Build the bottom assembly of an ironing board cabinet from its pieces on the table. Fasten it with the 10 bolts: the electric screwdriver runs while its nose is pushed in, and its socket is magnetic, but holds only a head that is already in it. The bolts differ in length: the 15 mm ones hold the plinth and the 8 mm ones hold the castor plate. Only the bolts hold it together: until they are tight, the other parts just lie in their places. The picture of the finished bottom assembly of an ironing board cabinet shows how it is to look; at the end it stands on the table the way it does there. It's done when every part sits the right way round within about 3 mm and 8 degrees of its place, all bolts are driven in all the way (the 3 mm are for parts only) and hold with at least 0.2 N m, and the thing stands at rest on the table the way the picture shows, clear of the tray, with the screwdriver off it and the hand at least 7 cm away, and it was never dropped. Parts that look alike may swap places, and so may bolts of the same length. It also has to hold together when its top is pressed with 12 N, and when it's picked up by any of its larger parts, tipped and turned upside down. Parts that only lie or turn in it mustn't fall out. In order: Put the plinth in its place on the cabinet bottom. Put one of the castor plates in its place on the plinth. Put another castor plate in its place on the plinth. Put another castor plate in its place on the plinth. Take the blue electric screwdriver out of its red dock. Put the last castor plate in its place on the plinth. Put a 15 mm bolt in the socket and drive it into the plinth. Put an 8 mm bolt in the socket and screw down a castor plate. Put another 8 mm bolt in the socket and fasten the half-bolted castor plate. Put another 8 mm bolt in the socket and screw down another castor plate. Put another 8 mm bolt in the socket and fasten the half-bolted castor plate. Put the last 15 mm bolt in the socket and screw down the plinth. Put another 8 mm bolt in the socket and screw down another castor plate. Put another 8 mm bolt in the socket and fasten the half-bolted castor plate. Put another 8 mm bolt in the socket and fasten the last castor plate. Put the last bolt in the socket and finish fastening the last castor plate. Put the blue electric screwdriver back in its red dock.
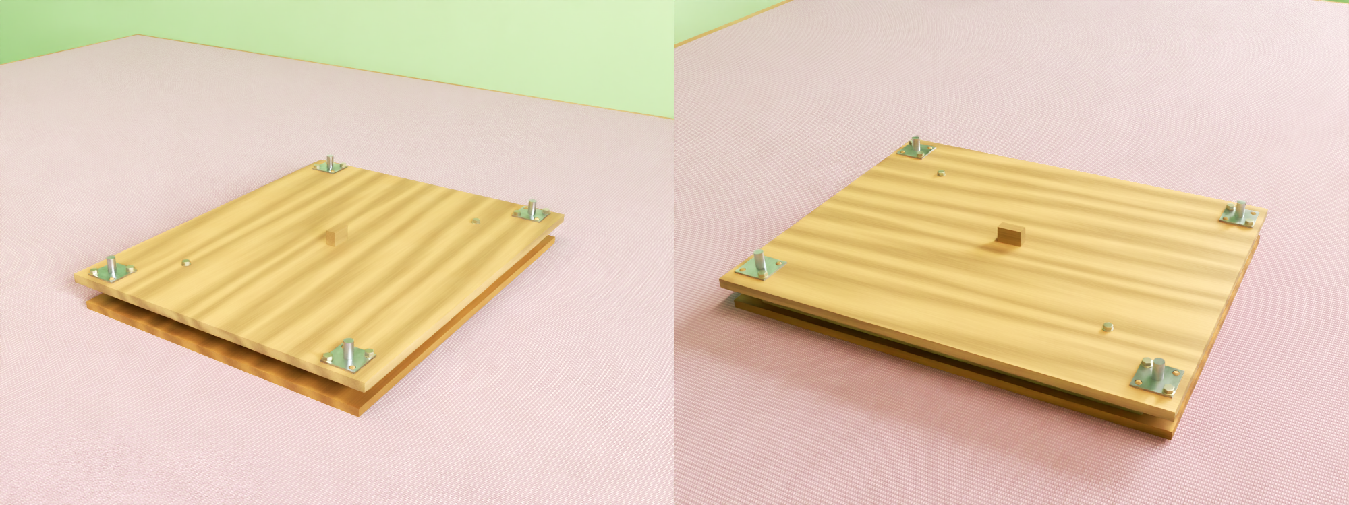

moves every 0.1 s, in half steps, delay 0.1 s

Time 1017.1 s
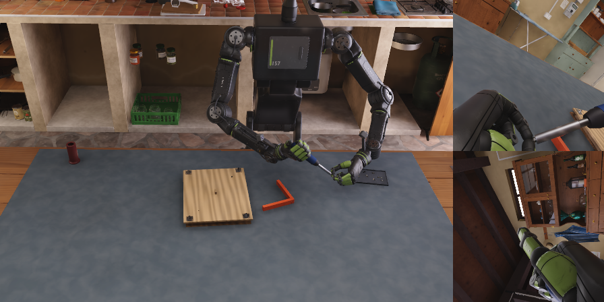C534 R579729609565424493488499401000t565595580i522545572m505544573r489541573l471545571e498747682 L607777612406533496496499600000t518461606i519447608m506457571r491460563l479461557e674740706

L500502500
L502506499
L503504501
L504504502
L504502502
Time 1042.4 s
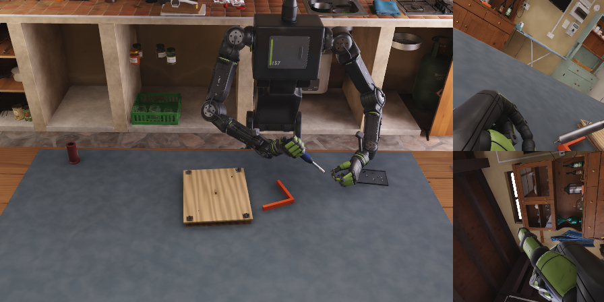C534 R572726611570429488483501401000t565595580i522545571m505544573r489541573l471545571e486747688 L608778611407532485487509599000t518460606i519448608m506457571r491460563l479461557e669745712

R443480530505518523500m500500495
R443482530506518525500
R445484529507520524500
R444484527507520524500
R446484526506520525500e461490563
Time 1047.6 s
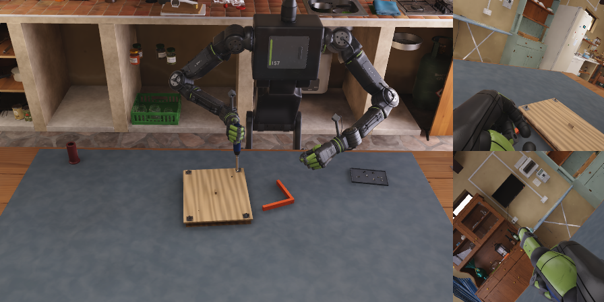C534 R527736625576497435435487425000t565595580i522545571m505544573r489541573l471545571e455733727 L575759616414547519530518594000t517464606i518442608m506457574r491460566l479461559e673733687

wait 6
R501498502503500501500
R500500500505500501500
R500502500507500503500
R500502500
R499502498
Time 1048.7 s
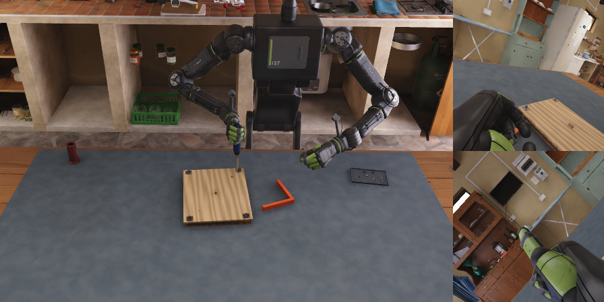C534 R527736625576500435435489425000t565595580i522545571m505544573r489541573l471545571e455733727 L575759616414547519530518594000t517464606i518442608m506457574r491460566l479461559e673733687

R499502498
R500502500
R499500503
R499500503
R498500504
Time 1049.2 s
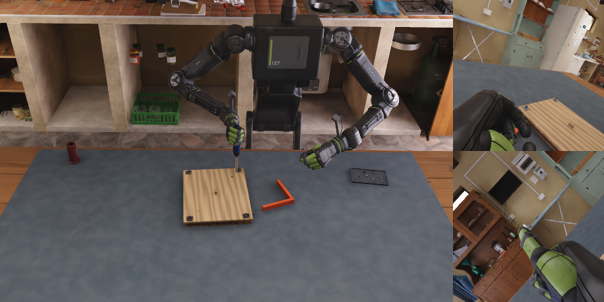C534 R527737624576500435435489425000t565595580i522545571m505544573r489541573l471545571e455733726 L575759616414547519530518594000t517464606i518442608m506457574r491460566l479461559e673733687

R499502503
hold
R501502502
hold
hold
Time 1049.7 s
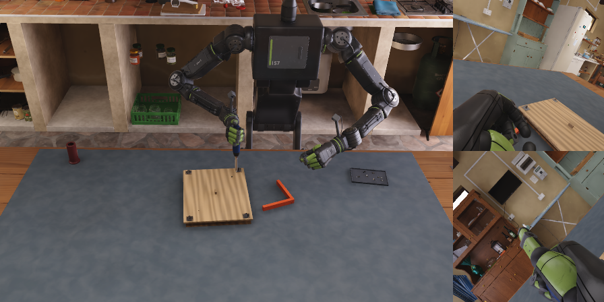C534 R527738625576500435435489425000t565595580i522545571m505544573r489541573l471545571e455733727 L576759617414547519530518594000t517464606i518442608m506457574r491460566l479461559e673733687

hold
hold
hold
hold
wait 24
R503498501
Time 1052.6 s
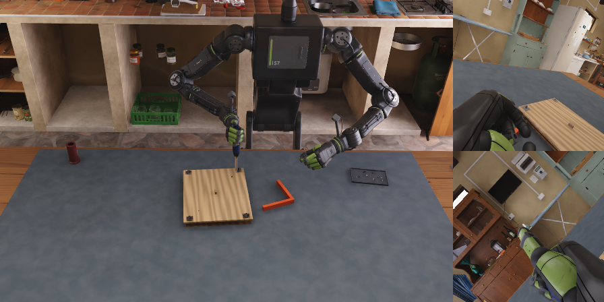C534 R527738625576500435435489425000t565595580i522545571m505544573r489541573l471545571e455733726 L576759616414547519530518594000t517464606i518442608m506457574r491460566l479461559e673733687

R504498500
R505498501
hold
R503498501
R503498501
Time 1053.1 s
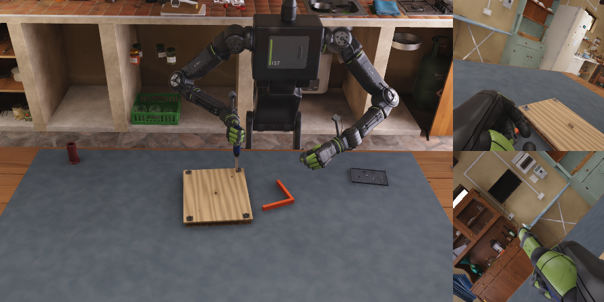C534 R528738624576501435435489425000t565595580i522545571m505544573r489541573l471545571e455733726 L575759616414547519530517594000t517464606i518442608m506457574r491460566l479461559e673733687

R504496502499500498500
R504494502
R501496502
R498496504
R498498504
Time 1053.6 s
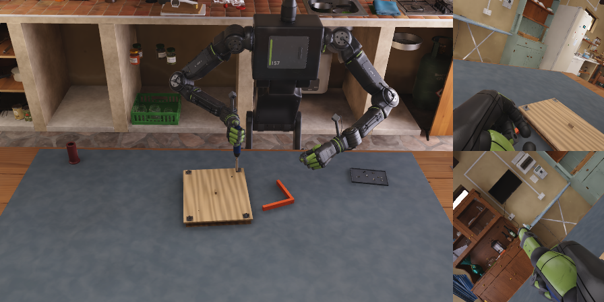C534 R528738624576500435435489425000t565595580i522545571m505544573r489541573l471545571e455734726 L575759616414547519530518594000t517464606i518442608m506457574r491460566l479461559e673733687

R498498504
hold
hold
hold
hold
hold
